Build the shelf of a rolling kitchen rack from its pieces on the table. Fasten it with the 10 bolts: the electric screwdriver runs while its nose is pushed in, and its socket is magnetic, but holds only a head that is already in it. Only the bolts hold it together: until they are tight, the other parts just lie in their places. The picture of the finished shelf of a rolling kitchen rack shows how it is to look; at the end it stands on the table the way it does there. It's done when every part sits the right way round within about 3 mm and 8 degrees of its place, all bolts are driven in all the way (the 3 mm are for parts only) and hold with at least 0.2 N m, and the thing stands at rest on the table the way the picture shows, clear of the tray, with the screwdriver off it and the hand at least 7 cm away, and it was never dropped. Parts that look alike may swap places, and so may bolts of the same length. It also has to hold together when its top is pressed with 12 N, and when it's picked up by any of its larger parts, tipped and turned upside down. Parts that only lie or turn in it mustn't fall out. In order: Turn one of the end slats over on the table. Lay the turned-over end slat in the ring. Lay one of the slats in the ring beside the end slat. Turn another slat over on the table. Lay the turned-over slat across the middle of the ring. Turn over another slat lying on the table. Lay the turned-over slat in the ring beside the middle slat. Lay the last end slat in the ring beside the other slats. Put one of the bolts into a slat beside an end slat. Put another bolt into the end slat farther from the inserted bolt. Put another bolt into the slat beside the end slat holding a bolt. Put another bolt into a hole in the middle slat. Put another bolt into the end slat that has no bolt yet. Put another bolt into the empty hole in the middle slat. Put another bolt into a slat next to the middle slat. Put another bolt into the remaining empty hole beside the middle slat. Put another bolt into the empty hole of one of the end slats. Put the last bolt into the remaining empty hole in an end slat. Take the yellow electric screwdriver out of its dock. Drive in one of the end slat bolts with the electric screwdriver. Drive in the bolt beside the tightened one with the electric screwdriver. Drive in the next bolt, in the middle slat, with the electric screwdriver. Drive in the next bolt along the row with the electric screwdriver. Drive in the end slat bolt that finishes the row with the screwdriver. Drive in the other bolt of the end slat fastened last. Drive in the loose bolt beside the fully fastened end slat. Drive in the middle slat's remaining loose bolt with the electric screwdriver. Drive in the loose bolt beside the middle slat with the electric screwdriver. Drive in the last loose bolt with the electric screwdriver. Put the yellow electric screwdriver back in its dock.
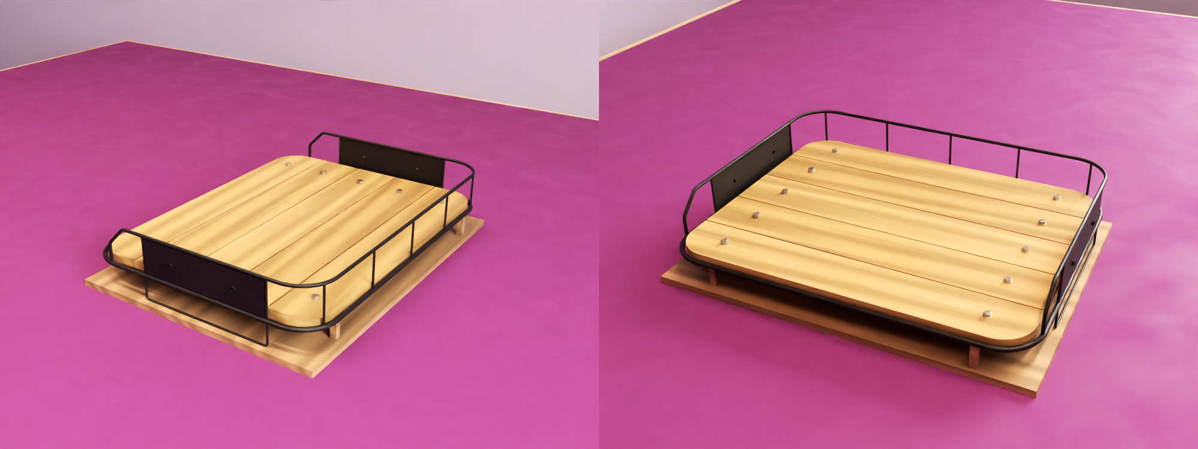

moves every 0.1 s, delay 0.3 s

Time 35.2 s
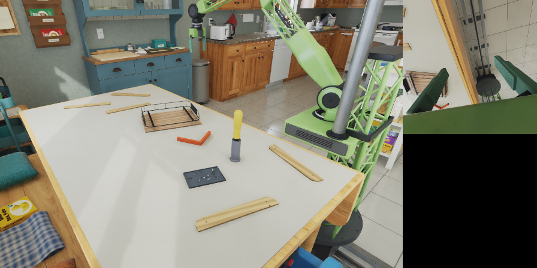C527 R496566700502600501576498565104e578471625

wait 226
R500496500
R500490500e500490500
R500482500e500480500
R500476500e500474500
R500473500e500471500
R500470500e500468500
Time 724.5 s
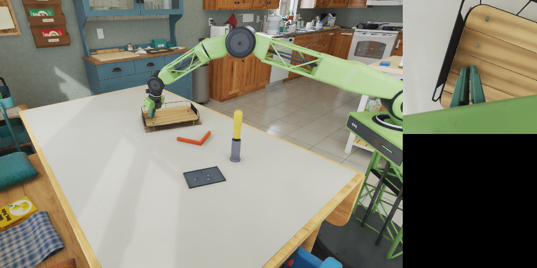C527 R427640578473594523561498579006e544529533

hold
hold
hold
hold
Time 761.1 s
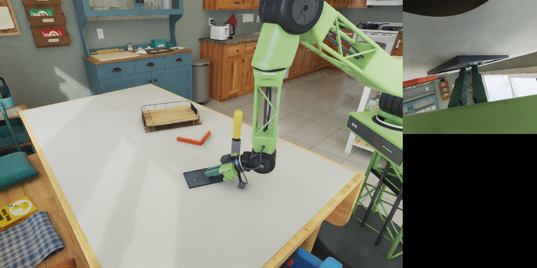C527 R501644451418549528467499406010e558497435

hold
hold
hold
hold
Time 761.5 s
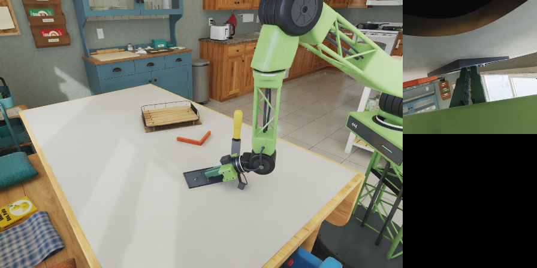C527 R501645451418549528467499406007e557497435

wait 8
R500501500
R500500500
R500498500
R500497500
R500493500
R500486500
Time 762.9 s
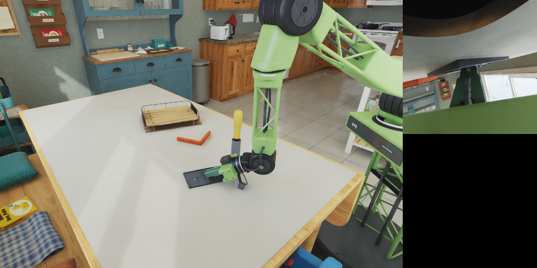C527 R501645451418549528467499406006e557497435

R500475500
R500465500
R500458500
R499454500
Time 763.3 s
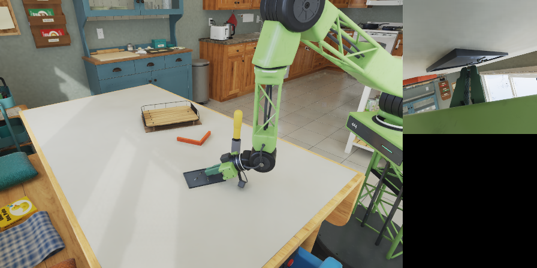C527 R501641451418549528467499406006e559494435

R499453501
R499453500
R500453500
R501453500
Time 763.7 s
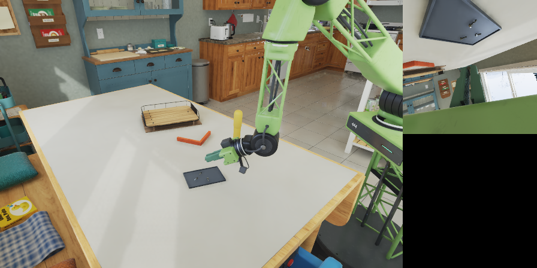C527 R501621451418549528467499406006e572473440

R501454501
R500455500
R500462500
R500472499
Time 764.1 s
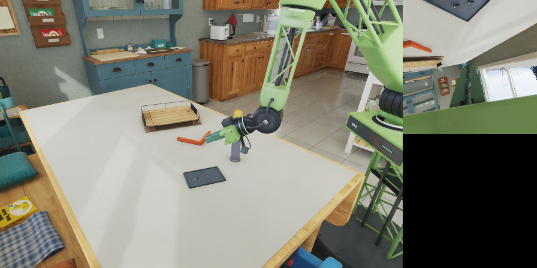C527 R501601451418549528467499406006e586456444

R499484499
R500493500
hold
hold
